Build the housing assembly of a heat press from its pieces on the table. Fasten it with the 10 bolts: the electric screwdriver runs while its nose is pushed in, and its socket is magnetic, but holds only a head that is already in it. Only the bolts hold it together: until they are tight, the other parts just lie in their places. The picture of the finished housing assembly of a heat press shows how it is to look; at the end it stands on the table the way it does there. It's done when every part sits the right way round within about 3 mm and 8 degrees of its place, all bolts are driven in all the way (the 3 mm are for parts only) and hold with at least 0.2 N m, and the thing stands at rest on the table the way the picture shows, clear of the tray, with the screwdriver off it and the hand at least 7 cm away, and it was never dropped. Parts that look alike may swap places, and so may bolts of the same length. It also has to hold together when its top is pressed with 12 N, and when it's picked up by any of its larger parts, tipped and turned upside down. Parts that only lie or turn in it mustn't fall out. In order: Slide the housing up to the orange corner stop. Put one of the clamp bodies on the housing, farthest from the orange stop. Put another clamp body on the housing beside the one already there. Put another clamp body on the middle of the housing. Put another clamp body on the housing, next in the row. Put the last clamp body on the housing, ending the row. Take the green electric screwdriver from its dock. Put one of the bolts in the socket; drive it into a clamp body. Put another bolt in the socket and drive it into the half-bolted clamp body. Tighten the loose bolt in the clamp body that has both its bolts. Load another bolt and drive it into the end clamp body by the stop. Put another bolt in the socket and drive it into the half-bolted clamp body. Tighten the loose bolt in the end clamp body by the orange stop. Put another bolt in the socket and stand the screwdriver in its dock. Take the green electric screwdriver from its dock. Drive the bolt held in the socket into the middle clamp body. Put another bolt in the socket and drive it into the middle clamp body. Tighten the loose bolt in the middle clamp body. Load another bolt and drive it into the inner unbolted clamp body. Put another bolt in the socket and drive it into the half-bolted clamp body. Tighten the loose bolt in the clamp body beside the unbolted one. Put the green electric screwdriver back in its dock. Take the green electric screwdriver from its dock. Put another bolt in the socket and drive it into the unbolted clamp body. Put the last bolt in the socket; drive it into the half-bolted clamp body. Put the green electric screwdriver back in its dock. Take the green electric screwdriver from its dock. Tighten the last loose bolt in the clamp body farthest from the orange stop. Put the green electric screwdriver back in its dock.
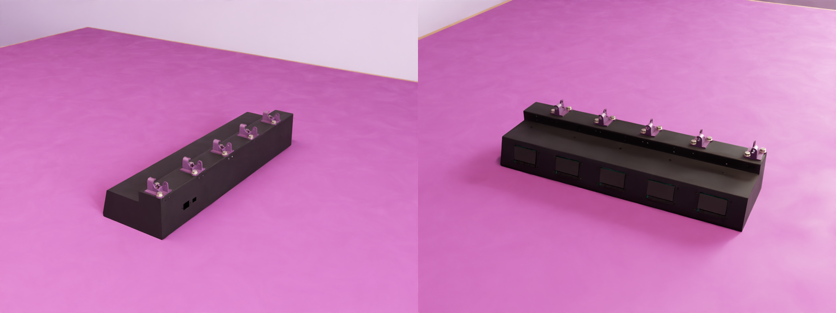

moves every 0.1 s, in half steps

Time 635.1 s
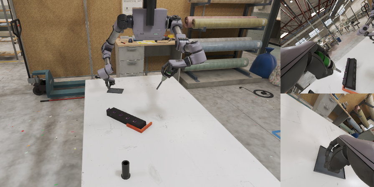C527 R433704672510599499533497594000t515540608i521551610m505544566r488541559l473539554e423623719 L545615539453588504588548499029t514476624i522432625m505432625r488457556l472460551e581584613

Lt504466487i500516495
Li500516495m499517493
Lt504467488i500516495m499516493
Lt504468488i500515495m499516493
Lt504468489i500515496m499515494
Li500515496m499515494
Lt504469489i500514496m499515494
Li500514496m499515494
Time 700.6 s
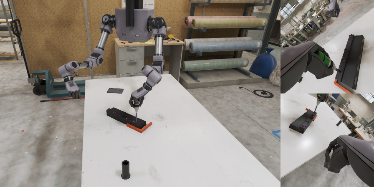C527 R388676564500600501564501423000t515541608i521550609m505544570r489541562l473538556e411627649 L499666528497600501598503522029t515476624i522432626m505432625r488457556l472460551e538629609

L501500499t503468488i500516495m499517493
L501500499t504467488i500516495m499517493
L499500499i500516495m499517493
L499500499i500516495m499517493
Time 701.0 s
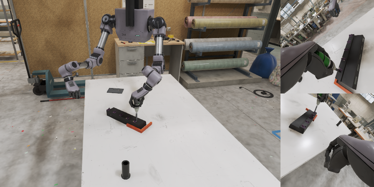C527 R388676564500600501564501423000t515541608i521550609m505544570r489541562l473538556e411627649 L499666528497600501597503522029t514476624i522432625m505432625r488457556l472460551e538629608

L500502500i500516495m499517493
Li500516495m499517493
L500498500i500516495m499517493
Li500516495m499517493
Li500516495m499517493
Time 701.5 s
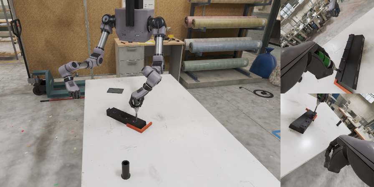C527 R388676564500600501564501423000t515541608i521550609m505544570r489541562l473538556e411627649 L499667528497600501598503522029t514476624i522432625m505432625r488457556l472460551e538629609

Li500516495m499517493
Li500516495m499517493
Li500516495m499517493
Li500516495m499517493
Li500516495m499518493
Li500516495m499518493
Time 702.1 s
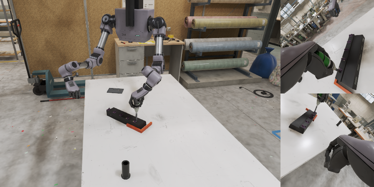C527 R388676564500600501564501423000t515541608i521550609m505544570r489541562l473538556e411627649 L499667528497600501598503522029t514476624i522432625m505432625r488457556l472460551e538629609

Li500516495m499517493
Li500516495m499517493
Li500516495m499517493
Li500516495m499517493
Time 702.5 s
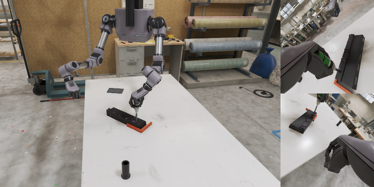C527 R388676564500600501564501423000t515541608i521550609m505544570r489541562l473538556e411627649 L499667528497600501598503522029t515476624i522432625m505432626r488457556l472460551e538629609

Li500516495m499517493
Li500516495m499517493
Li500516495m499517493
Li500516495m499517493
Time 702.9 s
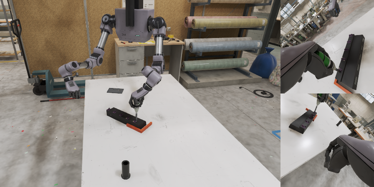C527 R388676564500600501564501423000t515541608i521550609m505544570r489541562l473538556e411627649 L499667528497600501598503522029t515476624i522432625m505432626r488457556l472460551e538629609

Li500516495m499517493
Li500516495m499517493
Li500516495m499517493
Li500516495m499517493
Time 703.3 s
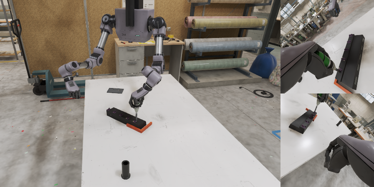C527 R388676564500600501564501423000t515541608i521550609m505544570r489541562l473538556e411627649 L499667528497600501598503522029t515476624i522432625m505432626r488457556l472460551e538629609

Li500516495m499517493
Li500516495m499517493
Li500516495m499517493
Li500516495m499517493
Li500516495m499517493
Li500516495m499517493
Li500516495m499517493
Li500516495m499517493
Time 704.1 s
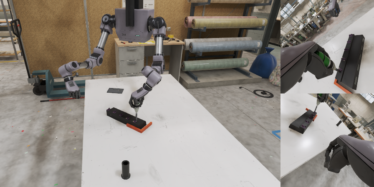C527 R388676564500600501564501423000t515541608i521550609m505544570r489541562l473538556e411627649 L499667528497600501598503522029t515476624i522432625m505432626r488457556l472460551e538629609

Li500516495m499517493
Li500516495m499517493
Li500516495m499517493
Li500516495m499517493
Li500516495m499517493
Li500516495m499517493
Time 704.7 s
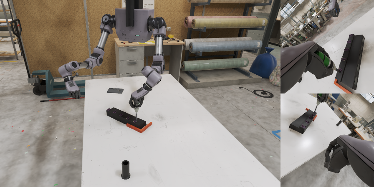C527 R388676564500600501564501423000t515541608i521550609m505544570r489541562l473538556e411627649 L499667528497600501598503522029t515476624i522432625m505432626r488457556l472460551e538629609

Li500516495m499517493
Li500516495m499517493
L501498501i500516495m499517493
L500498503i500516495m499517493
L497498500i500516495m499517493
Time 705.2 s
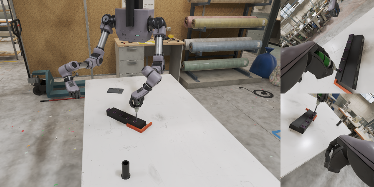C527 R388676564500600501564501423000t515541608i521550609m505544570r489541562l473538556e411627649 L499667529497600501598503522029t515476624i522432625m505432626r488457556l472460551e538629609

L497498497t504468489i500515496m499517493
L501498496t504469489i500515496m499516493
L504498498i500515496m499516493
L504496501t504470490i500515496m499516494
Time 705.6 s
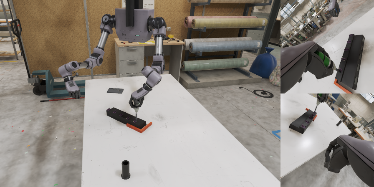C527 R388676564500600501564501423000t515541608i521550609m505544570r489541562l473538556e411627649 L499667528497600501598503522029t515476624i522432626m505432625r488457556l472460551e538629609

L502496504i500515496m499516494
L497498503i500514496m499515494
Lt503471490i500514496m499515494
L497498497i500514496m499515494
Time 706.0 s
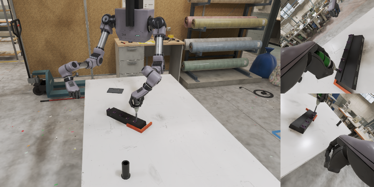C527 R388676564500600501564501423000t515541608i521550609m505544570r489541562l473538556e411627649 L499667529497600501598503522029t515476624i522432626m505432626r488457556l472460551e538630609

L500496494t503469489i500516495m499516493
Lt504467488i500516495m499517493
L503498497i500516495m499517493
Li500516495m499517493
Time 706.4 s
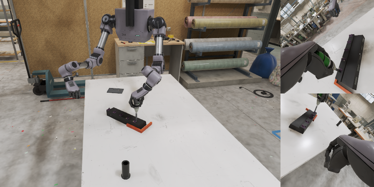C527 R388676564500600501564501423000t515541608i521550609m505544570r489541562l473538556e411627649 L499667528497600501598503522029t515476624i522432625m505432625r488457556l472460551e538629608

L501498501i500516495m499517493
L499498501i500516495m499517493
Li500516495m499517493
Lt503467488i500516495m499517493
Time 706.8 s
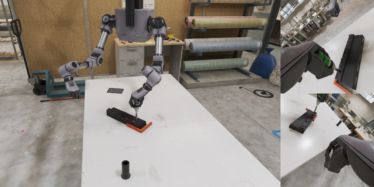C527 R388676564500600501564501423000t515541608i521550609m505544570r489541562l473538556e411627649 L499667529497600501598503522029t515476624i522432625m505432625r488457556l472460551e538629609

Li500516495m499517493
Li500516495m499517493
Lt504467488i500516495m499517493
Li500516495m499517493
Li500516495m499517493
Li500516495m499517493
Li500516495m499517493
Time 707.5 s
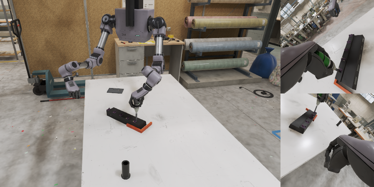C527 R388676564500600501564501423000t515541608i521550609m505544570r489541562l473538556e411627649 L499667529497600501598503522029t515476624i522432625m505432625r488457556l472460551e538629609

Li500516495m499517493
Li500516495m499517493
Li500516495m499517493
Li500516495m499517493
Li500516495m499517493
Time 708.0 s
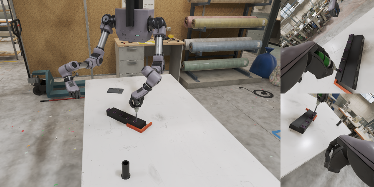C527 R388676564500600501564501423000t515541608i521550609m505544570r489541562l473538556e411627649 L499667529497600501598503522029t515476624i522432625m505432625r488457556l472460551e538629609

Li500516495m499517493
Li500516495m499517493
Li500516495m499517493
Li500516495m499517493
Li500516496m499517493
Li500516496m499517493
Li500516495m499517493
Lt504468489i500516495m499517493
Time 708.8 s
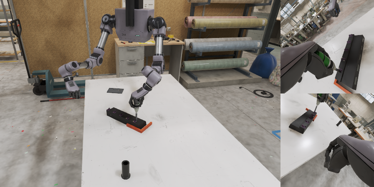C527 R388676564500600501564501423000t515541608i521550609m505544570r489541562l473538556e411627649 L499667529497600501598503522029t515476624i522432626m505432626r488457556l472460551e538629609

Lt504470489i500515495m499516493
Lt504471490i500514496m499515494
Li500514496m499515494
Lt504468488i500516495m499517493
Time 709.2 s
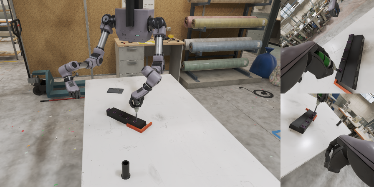C527 R388676564500600501564501423000t515541608i521550609m505544570r489541562l473538556e411627649 L499667529497600501598503522029t515476624i522432625m505432625r488457556l472460551e538629609

Lt504467488i500516495m499517493
Li500516495m499517493
Li500516495m499517493
Lt503468489i500515496m499516493
Lt503469489i500515496m499516493
Li500515496m499516494
Lt503470490i500515496m499516494
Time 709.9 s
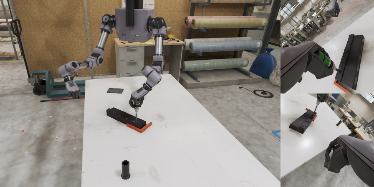C527 R388676564500600501564501423000t515541608i521550609m505544570r489541562l473538556e411627649 L499667529497600501598503522029t515476624i522432626m505432626r488457556l472460551e538629609

Li500515496m499515494
L500498497t503471490i500514496m499515494
L500500497i500514496m499515494
L501500499t503472491i500514496m499515494
L503500500t504469489i500516495m499517493
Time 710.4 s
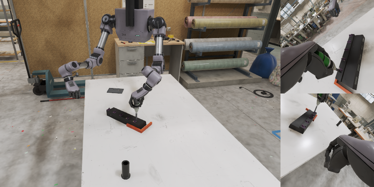C527 R388676564500600501564501423000t515541608i521550609m505544570r489541562l473538556e411627649 L499667528497600501598503522029t515476624i522432626m505432626r488457556l472460551e538629608

L503500503t504468488i500516495
L499500504i500516495m499517493
L496500502t504467488i500516495m499517493
L496498499t504466487i500516495
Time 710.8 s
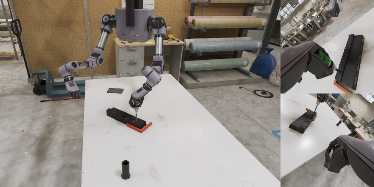C527 R388676564500600501564501423000t515541608i521550609m505544570r489541562l473538556e411627649 L498667529497600501597503522029t515476624i522432625m505432626r488457556l472460551e538629609

L500498497i500517495m499518492
L503500497i500517495m499518492
L504498498i500517495
L504498501t504467488i500516495m499517493
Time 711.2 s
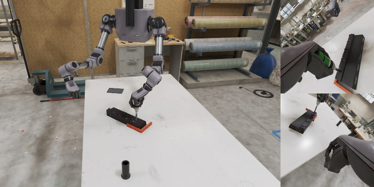C527 R388676564500600501564501423000t515541608i521550609m505544570r489541562l473538556e411627649 L499667528497600501598503522029t515476624i522432625m505432625r488457556l472460551e538629609

L500498503i500516495m499517493
L499500501t503469489i500515496m499516493
Lt503470490i500515496m499516494
Lt503471490i500514496m499515494
Li500514496m499515494
Li500514496m499515494
Li500514496m499515494
Li500514496m499515494
